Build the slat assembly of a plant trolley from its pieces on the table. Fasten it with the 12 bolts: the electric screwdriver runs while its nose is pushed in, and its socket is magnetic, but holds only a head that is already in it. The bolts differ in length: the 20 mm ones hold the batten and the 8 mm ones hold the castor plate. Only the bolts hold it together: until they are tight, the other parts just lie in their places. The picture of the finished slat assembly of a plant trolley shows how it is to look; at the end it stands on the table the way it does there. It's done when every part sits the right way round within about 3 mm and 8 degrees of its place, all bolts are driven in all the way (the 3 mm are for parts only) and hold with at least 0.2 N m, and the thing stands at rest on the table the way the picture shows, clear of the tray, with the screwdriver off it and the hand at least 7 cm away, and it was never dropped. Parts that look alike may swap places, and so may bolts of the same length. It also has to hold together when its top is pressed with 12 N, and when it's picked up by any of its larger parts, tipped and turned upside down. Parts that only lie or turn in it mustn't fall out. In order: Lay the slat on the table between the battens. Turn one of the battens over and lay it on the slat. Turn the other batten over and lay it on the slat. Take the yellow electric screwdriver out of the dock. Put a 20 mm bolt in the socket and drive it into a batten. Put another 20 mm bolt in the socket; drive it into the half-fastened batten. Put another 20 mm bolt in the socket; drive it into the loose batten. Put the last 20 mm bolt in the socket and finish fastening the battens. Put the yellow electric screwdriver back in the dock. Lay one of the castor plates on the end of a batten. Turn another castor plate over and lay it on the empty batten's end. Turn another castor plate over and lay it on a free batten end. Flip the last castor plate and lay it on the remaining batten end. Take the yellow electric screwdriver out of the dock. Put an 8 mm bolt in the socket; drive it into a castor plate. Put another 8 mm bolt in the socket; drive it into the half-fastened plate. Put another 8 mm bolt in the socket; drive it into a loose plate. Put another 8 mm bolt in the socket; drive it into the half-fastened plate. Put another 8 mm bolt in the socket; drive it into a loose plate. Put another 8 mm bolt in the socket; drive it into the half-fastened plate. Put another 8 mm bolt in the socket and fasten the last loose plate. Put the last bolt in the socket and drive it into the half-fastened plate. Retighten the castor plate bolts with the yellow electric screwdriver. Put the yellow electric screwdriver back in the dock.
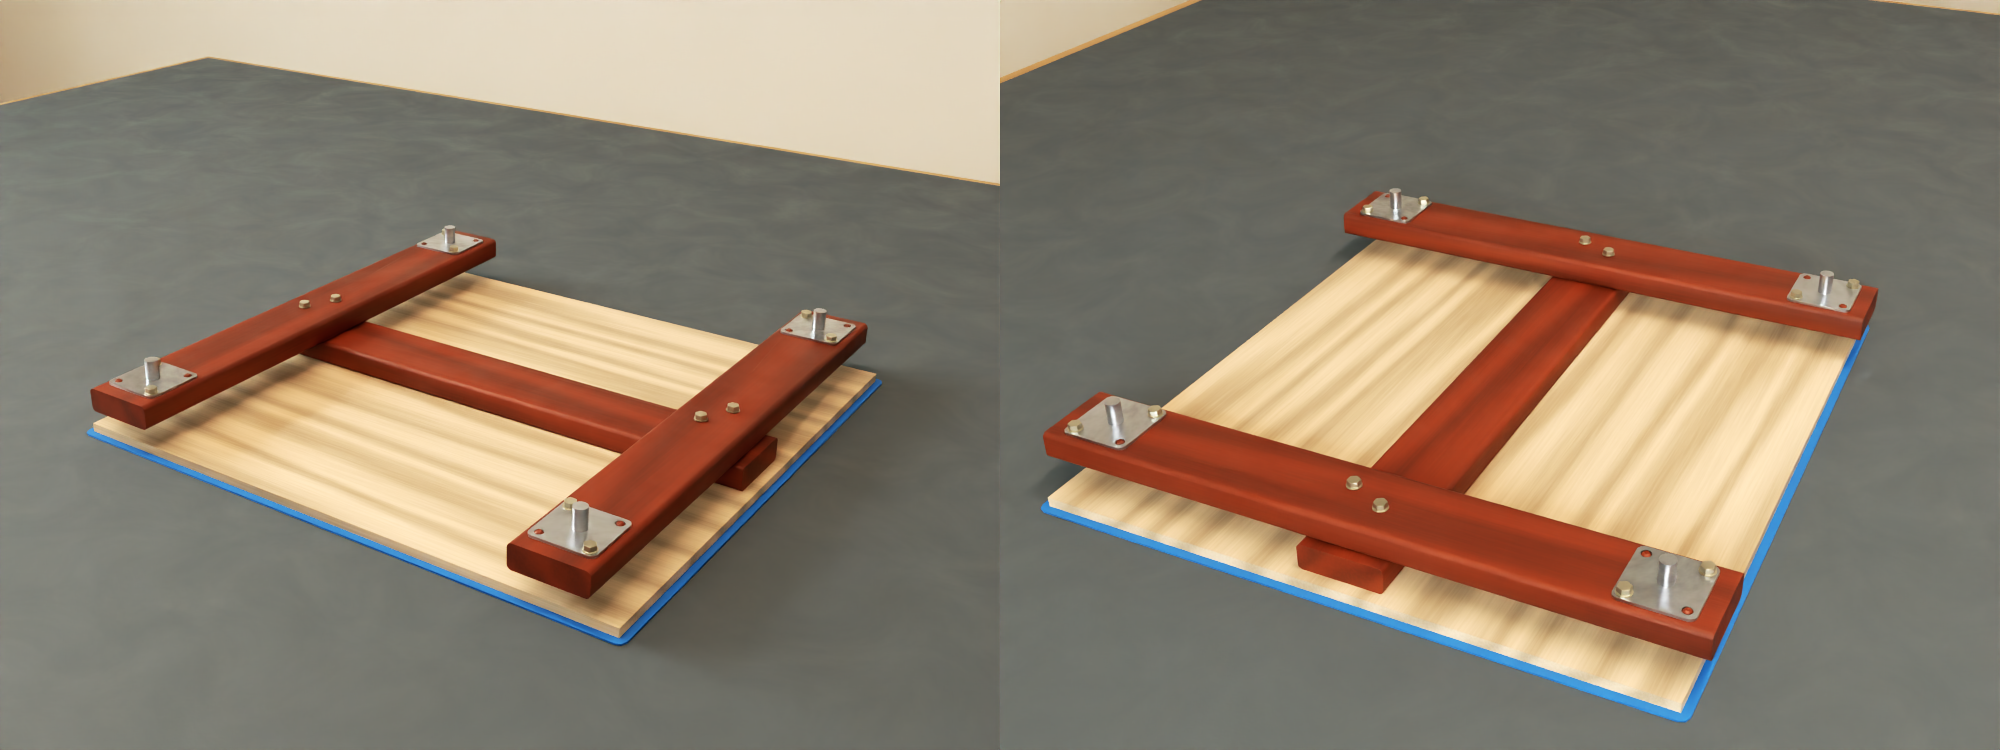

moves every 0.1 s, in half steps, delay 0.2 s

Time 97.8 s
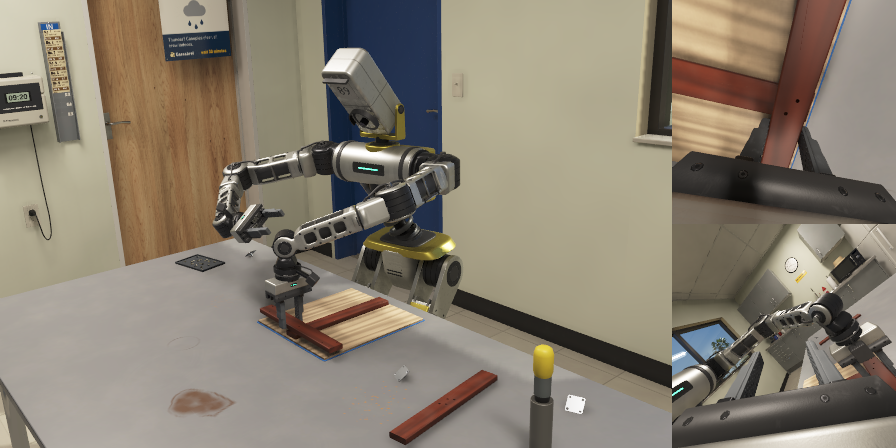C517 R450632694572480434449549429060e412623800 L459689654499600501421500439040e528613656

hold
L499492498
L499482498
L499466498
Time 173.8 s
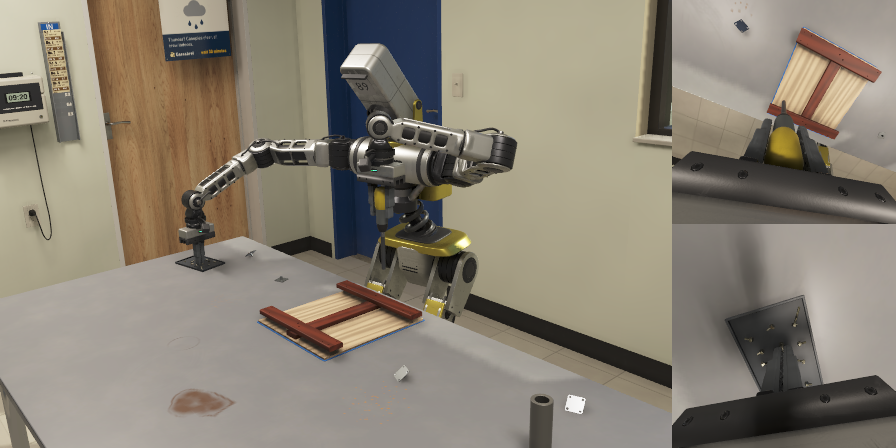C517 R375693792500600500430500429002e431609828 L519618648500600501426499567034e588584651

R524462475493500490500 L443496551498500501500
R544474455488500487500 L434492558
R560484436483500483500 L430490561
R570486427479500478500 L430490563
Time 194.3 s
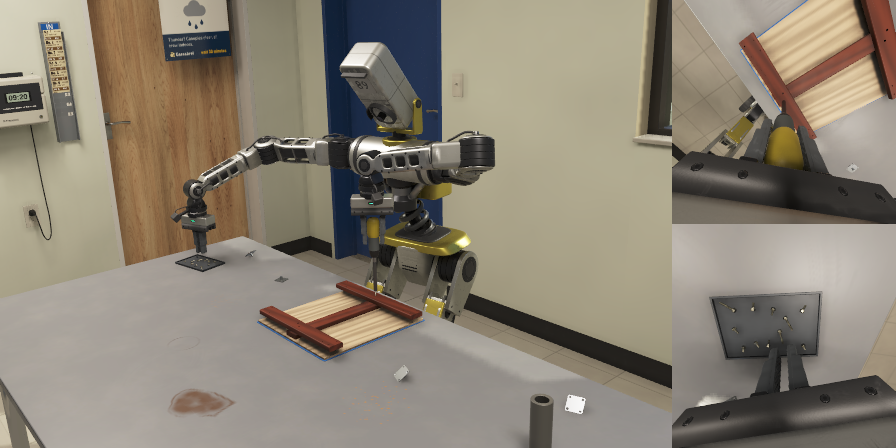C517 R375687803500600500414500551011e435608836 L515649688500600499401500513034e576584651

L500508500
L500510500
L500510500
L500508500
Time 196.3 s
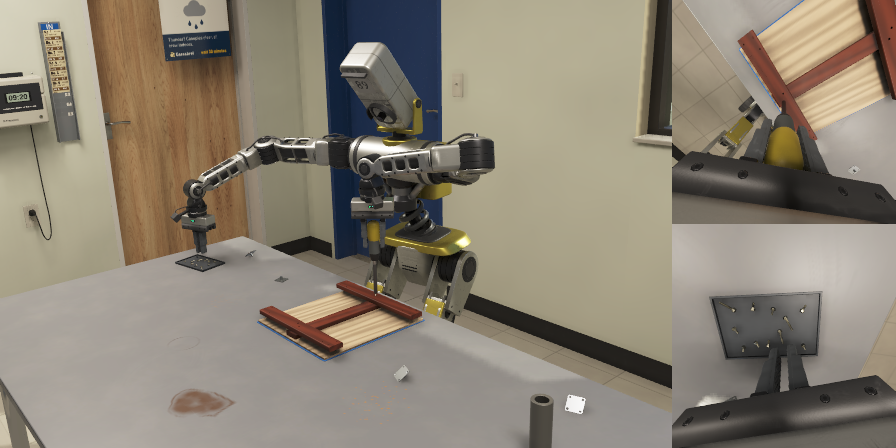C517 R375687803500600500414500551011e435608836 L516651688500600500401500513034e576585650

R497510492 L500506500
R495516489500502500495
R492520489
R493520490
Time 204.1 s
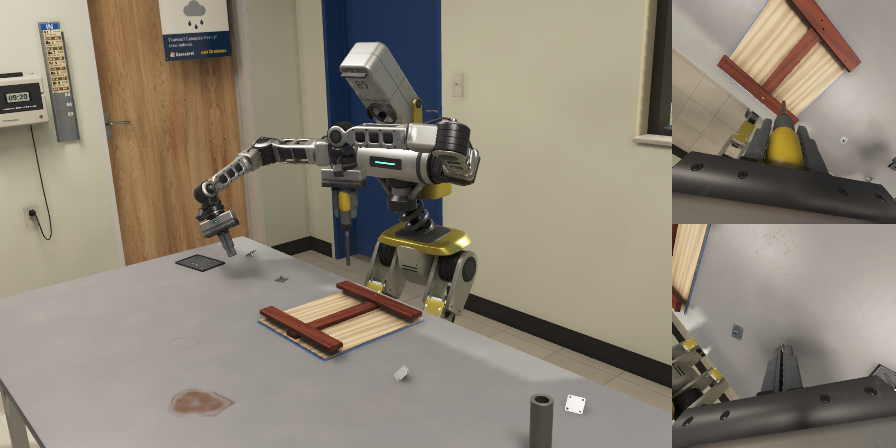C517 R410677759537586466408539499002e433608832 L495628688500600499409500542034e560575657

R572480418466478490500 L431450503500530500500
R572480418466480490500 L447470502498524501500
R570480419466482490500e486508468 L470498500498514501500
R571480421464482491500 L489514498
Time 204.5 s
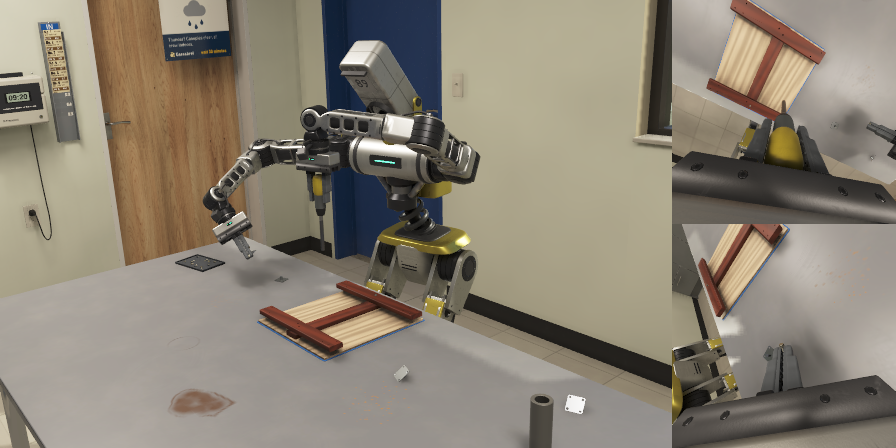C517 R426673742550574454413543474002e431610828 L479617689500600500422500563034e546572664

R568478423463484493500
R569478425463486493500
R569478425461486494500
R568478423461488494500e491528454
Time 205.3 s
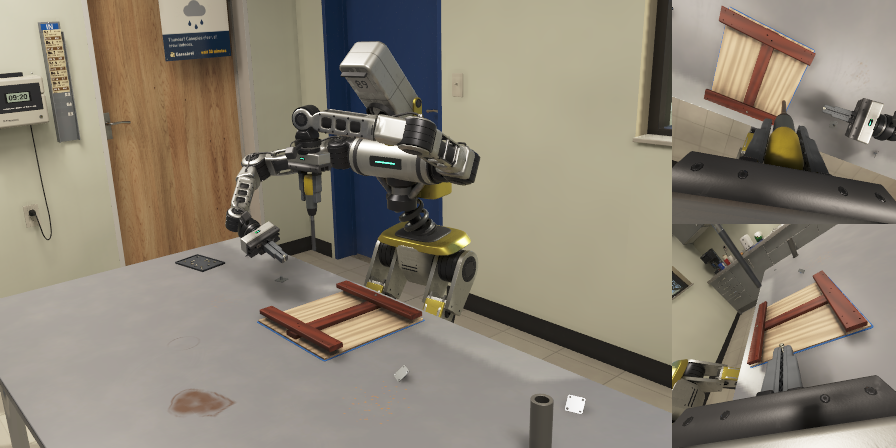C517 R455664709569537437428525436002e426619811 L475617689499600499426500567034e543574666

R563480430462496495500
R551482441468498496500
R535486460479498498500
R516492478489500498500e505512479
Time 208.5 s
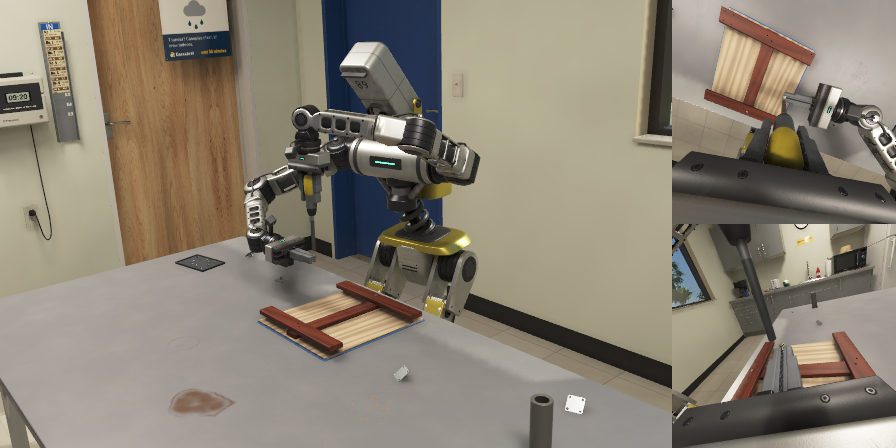C517 R474658687574508433433500426002e430635794 L475618689499600499426500567034e543574666

L495508494
L499506498
L500504500
L500506500
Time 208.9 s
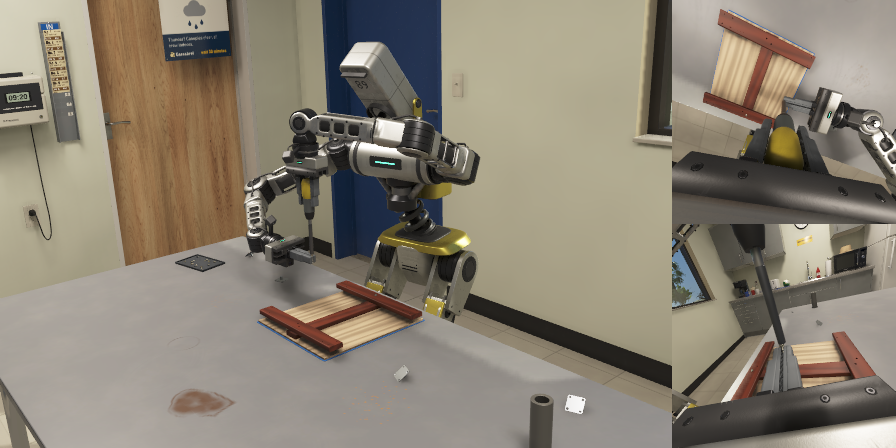C517 R474658687574508433433500426002e430635794 L473620687499600499426500567034e542575666

L500508500
L500508500
L500508500
hold
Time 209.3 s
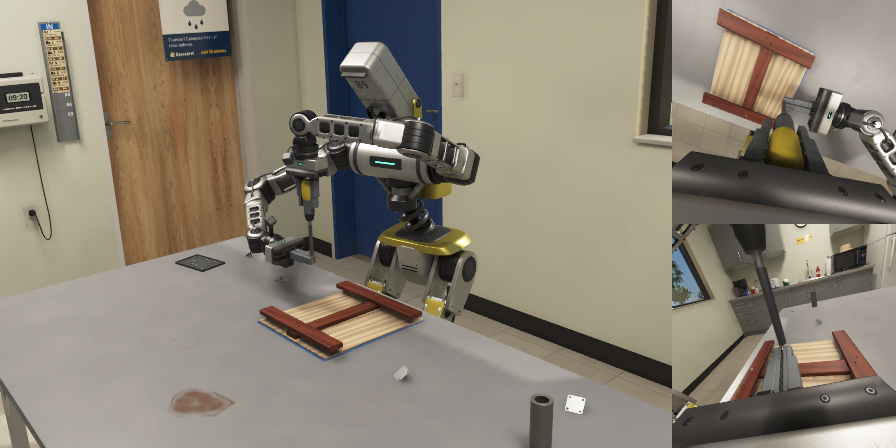C517 R474658687574509433432500426002e429635794 L473620687499600499426500567034e542576666

L500508500
hold
L500508500
L502508499500500500500
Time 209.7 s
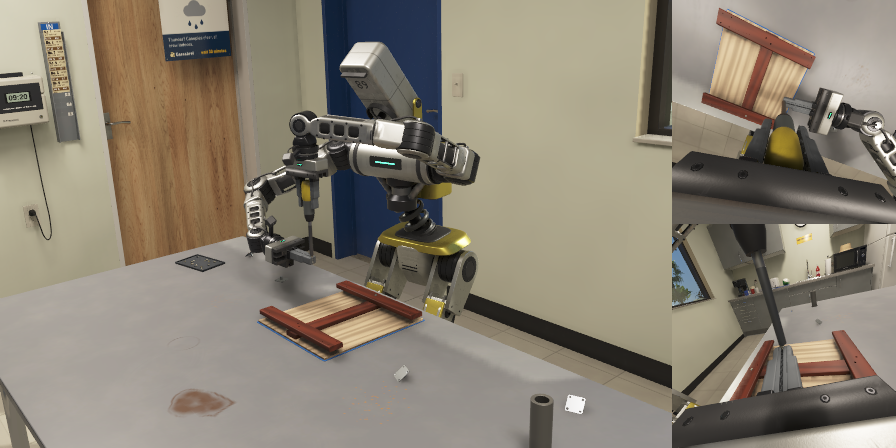C517 R474658687573509433432500426002e429635794 L473621687499600499426500567034e542576665

hold
L499506498
hold
hold
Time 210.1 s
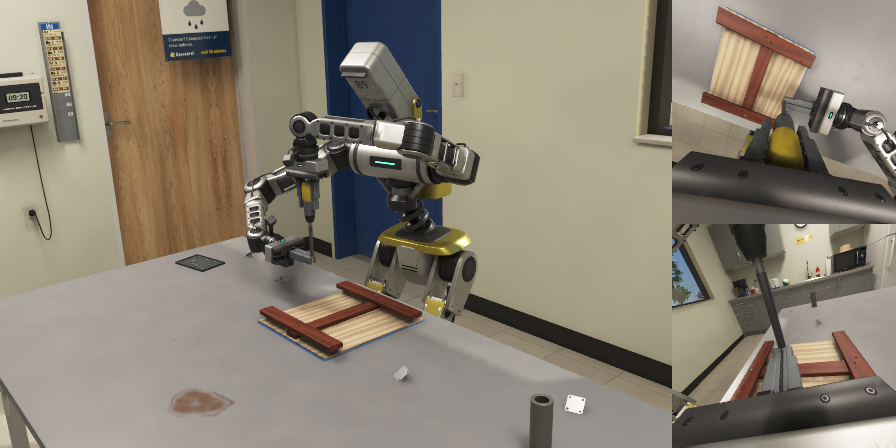C517 R474658687573509433432500426002e429635794 L474621687499600500426500567034e542576665

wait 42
L500504500
L500502500
R500496500500500500514 L500500500
R500498500500500500509 L497498500
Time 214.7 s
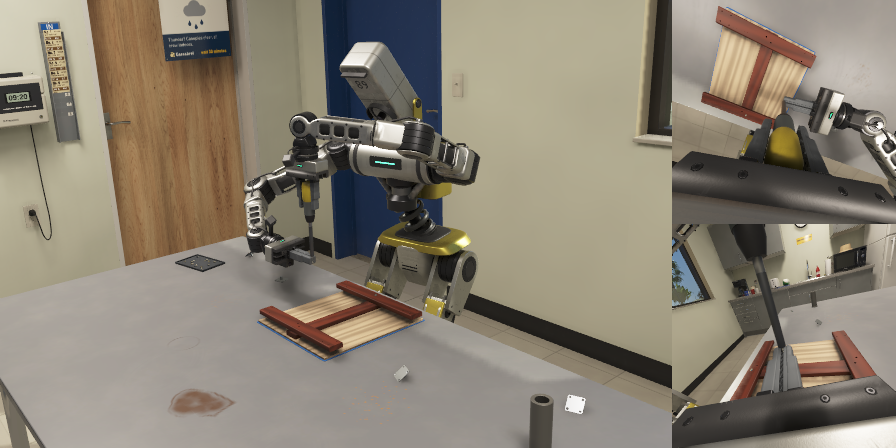C517 R474658687573509433432500426002e429635793 L474621687500600500426500567034e542576665

L498498501
hold
R496502505 L500496500
R488500514
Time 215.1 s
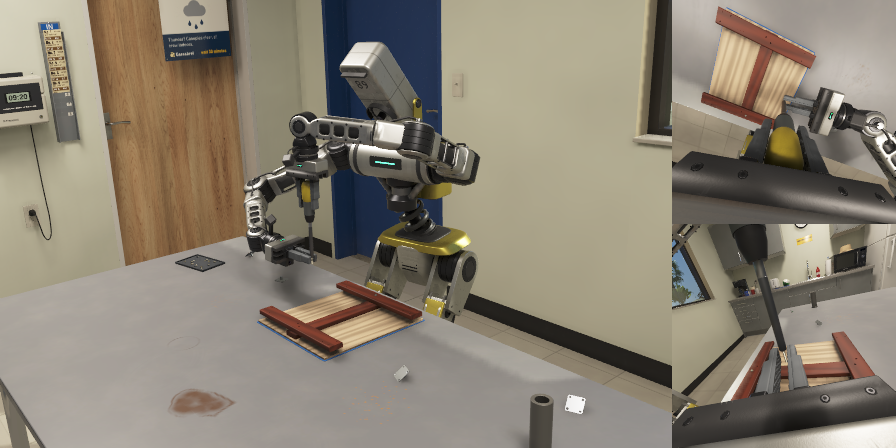C517 R474657687574508433432500426011e429635793 L473621687499600500426500567034e542576665

R473500527503500500500
R459504542510500503500
R447510556520502503500
R438516567529502506500
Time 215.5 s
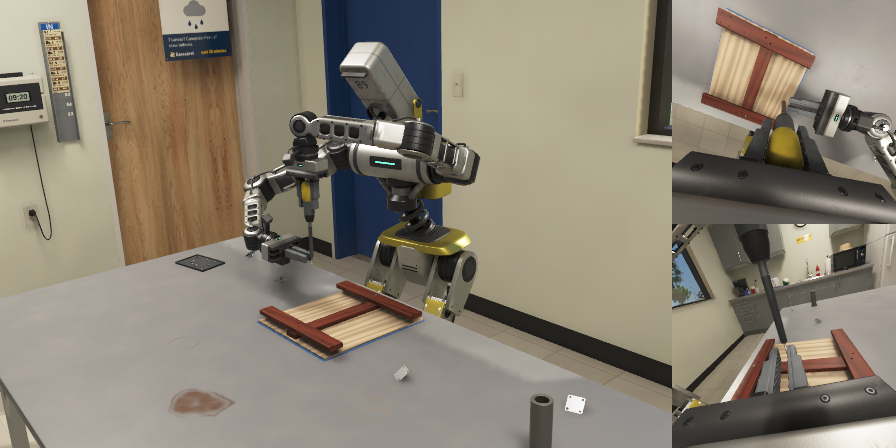C517 R471657690574509433432501426011e429634796 L473621687499600499426500567034e542576665

R433520574535504507500 L506500501
R433520574537506507500 L514504499
R433520574536506509500 L533512498
R433522574536508509500e502456543 L556520496
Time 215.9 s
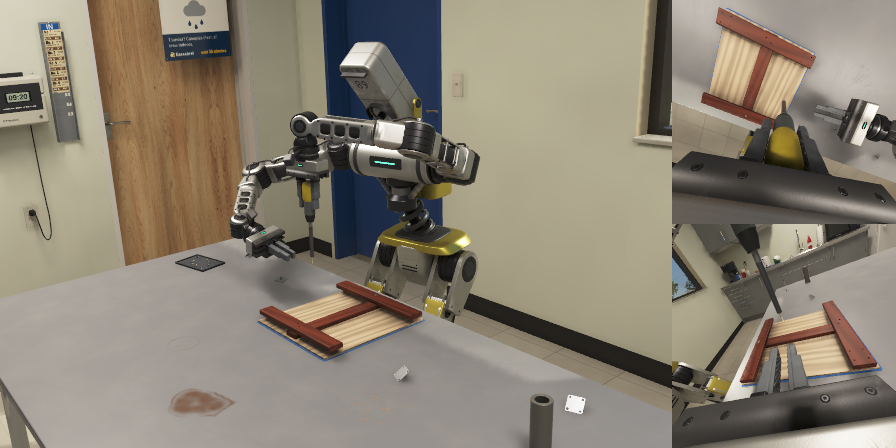C517 R457661705571527435430514430011e427625808 L474621687499600499426500567034e542576665

R431522575536510509500 L572526494
R431520575534510510500 L578530495
R432520577534510510500 L581532496
R432520579534512510500 L584534496
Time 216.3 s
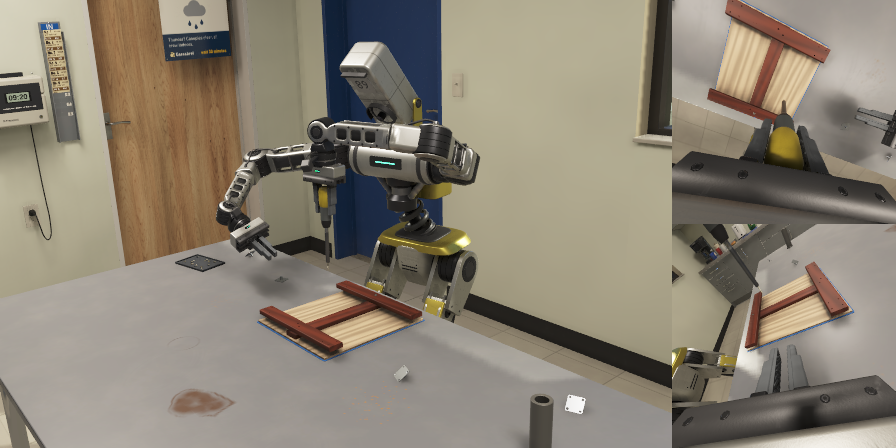C517 R442665721564548440424527440011e427616818 L486626686498600499426499567034e552577659

R432520579534512510500 L585536495
R430520578533514511500 L585534495e577516481
R429520576534514513500 L580534494
R428522577534516513500 L571534495
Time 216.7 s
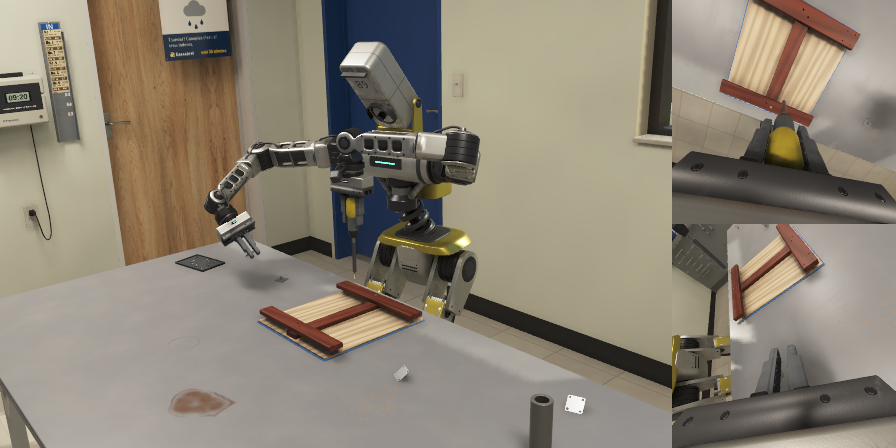C517 R427670738555566449418534455011e430612826 L504634685499600499426499567034e567581653

R426520576531516512500 L552532497
R426518576529518513500 L525526497
R426516576529518516500e504488509 L506518498
R429518576529518516500
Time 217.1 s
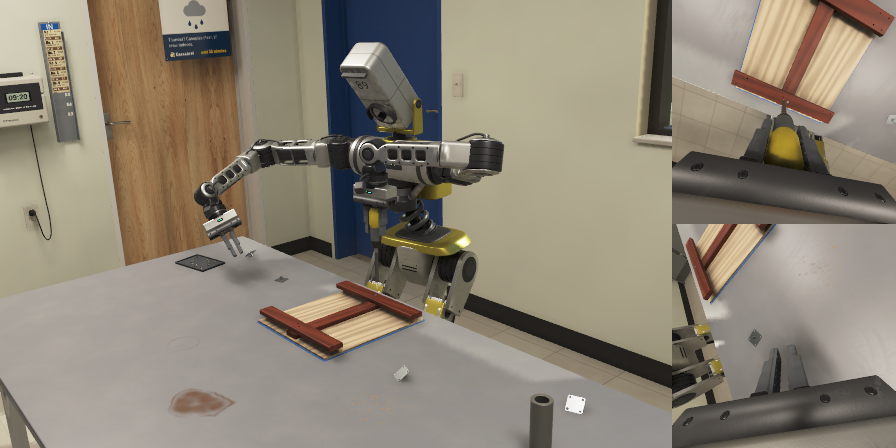C517 R412674755543581461410535474011e432610830 L517641684499600499426499567034e581585650

R429518576529520516500
R430518578529520516500
R429514576526520518500
R429514576526520518500
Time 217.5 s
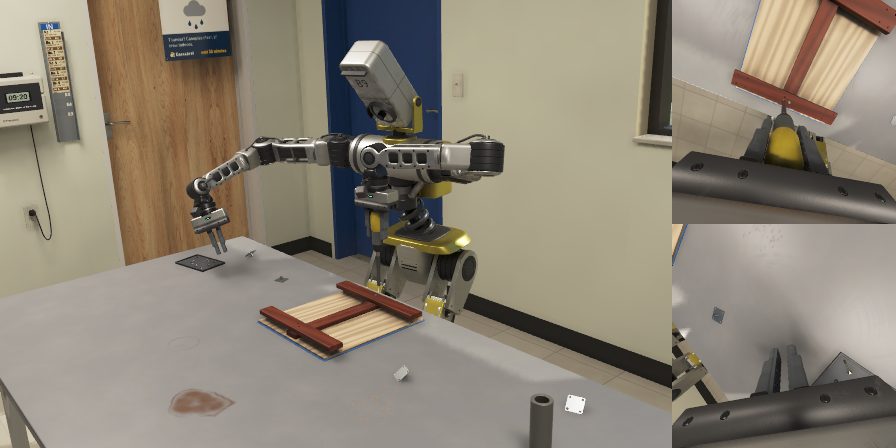C517 R397678771529592474404528494011e433608832 L518643684499600499426500567034e581586650

R428514577524522520500
R426516579524522520500 L500498500
R429516576521522519500
R436520569519518519500
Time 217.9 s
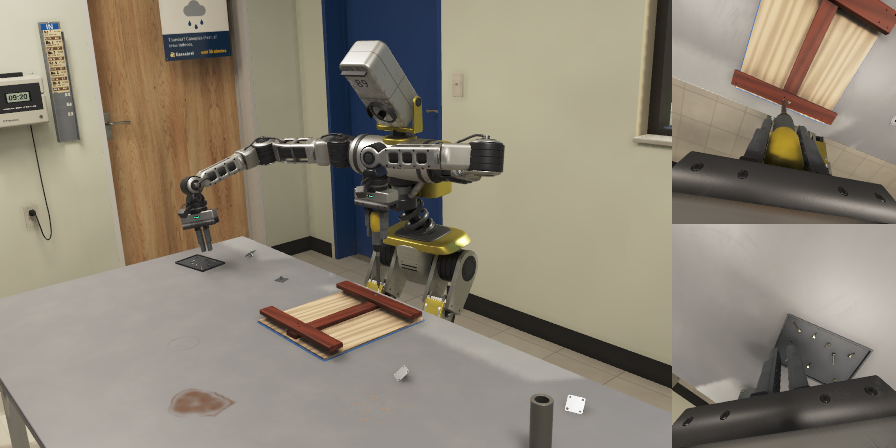C517 R381681787513598488402514513011e433608832 L518643684499600499426500567034e581586650

R452524550516514515500
R474528526
R490522507502502503500
R500512500
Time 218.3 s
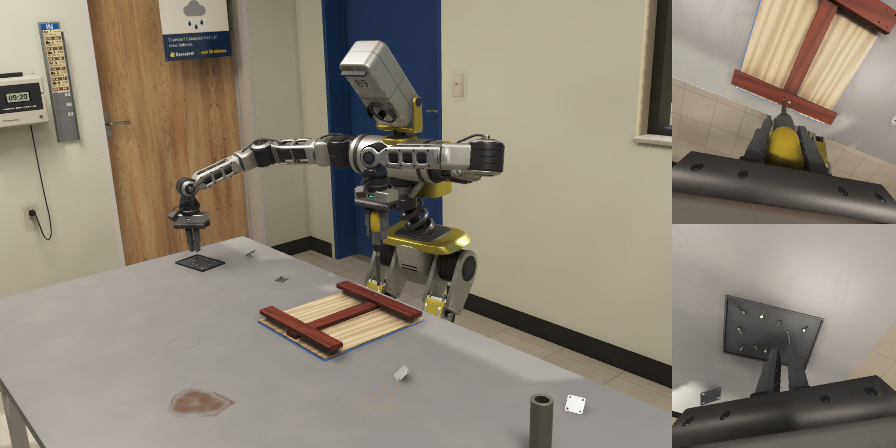C517 R370685800501600500404501527011e432610830 L518643684499600499426500567034e581586650

hold
hold
hold
hold
hold
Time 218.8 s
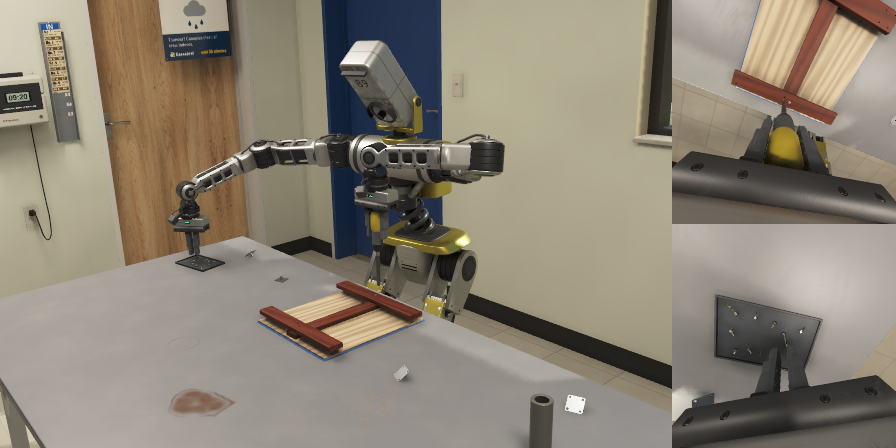C517 R369687800500600500404500527011e431610829 L518643684499600499426500567034e581586650

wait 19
L500500500
L496506498
L492512496
L493512497
L497510500
L500508500
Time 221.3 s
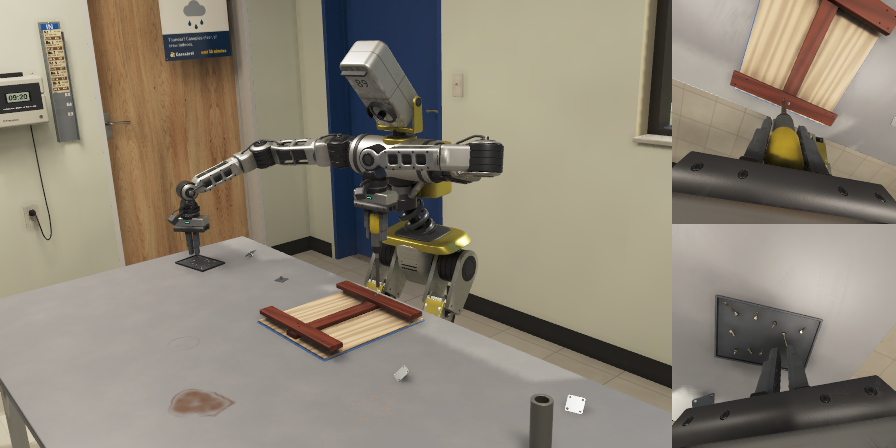C517 R369687800500600500404500527011e432610829 L517645684499600499426500567034e581587649

L500508500
L500506500
L500504500
hold
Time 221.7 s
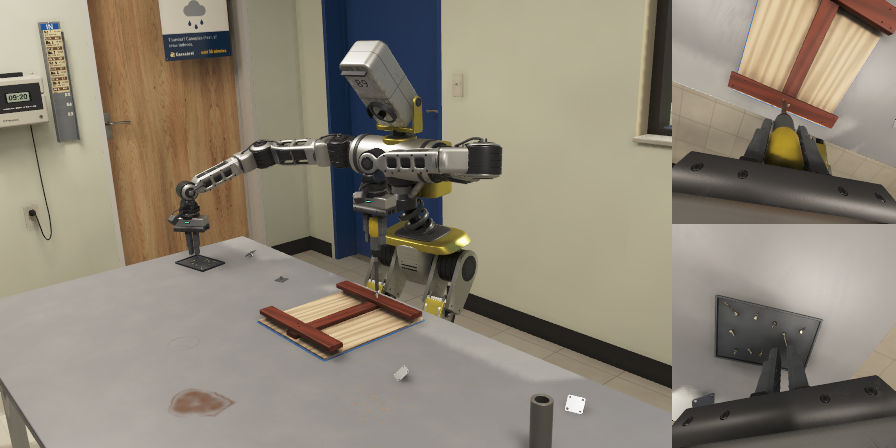C517 R369687800500600500404500527011e432610829 L516647683499600499426500567034e580588649

L500500500
hold
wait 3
L500502500
L500508500
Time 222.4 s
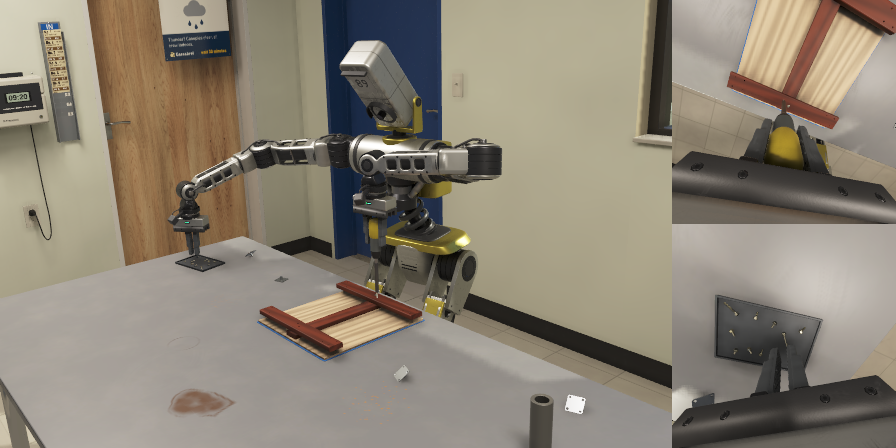C517 R369687800500600500404500527011e432610829 L516648683499600499426500567034e580588649

L500512500
L500512500
L500510500
L500508500
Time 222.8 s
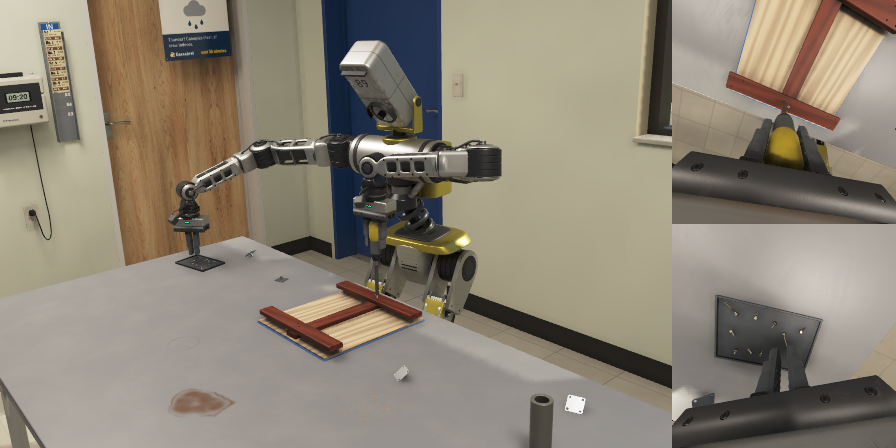C517 R369687800500600500404500527011e432610829 L516650683499600499426500567034e580589649

L500510500
L500510500
hold
L497508500
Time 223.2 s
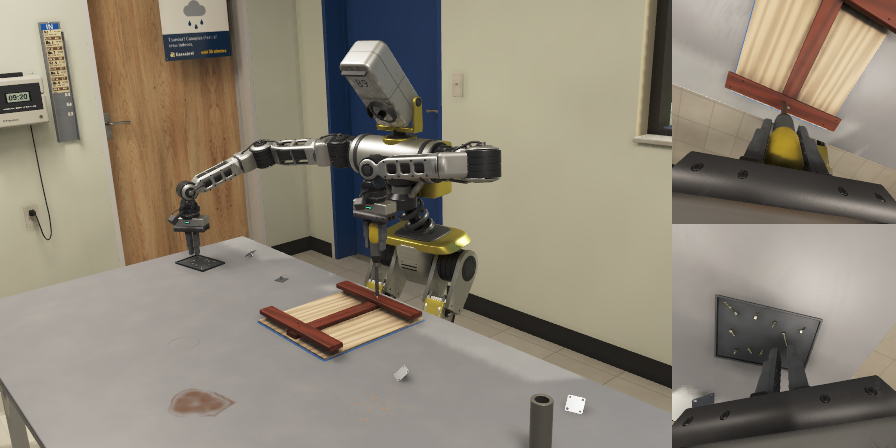C517 R369687800500600500404500527011e432610829 L516651683499600499426500567034e580590649

L499506498
L502506499
L501506502501500502500
hold
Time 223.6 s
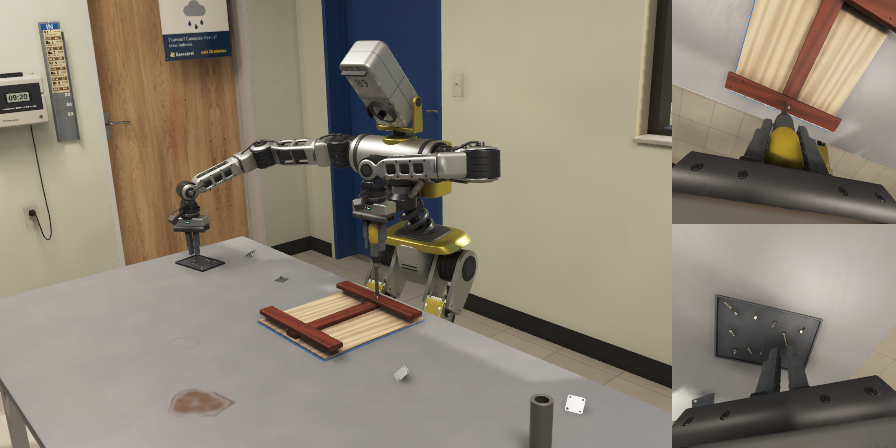C517 R369687801500600500404500527011e432610829 L516651683500600499426500567034e579590649

L498506501
hold
hold
L499506498
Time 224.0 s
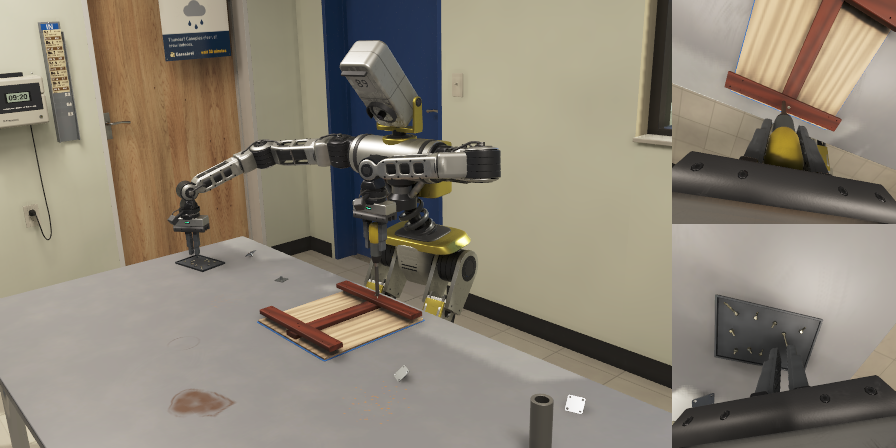C517 R369687800500600500404500527011e431610829 L516651684500600499426500567034e579590649

hold
hold
hold
hold
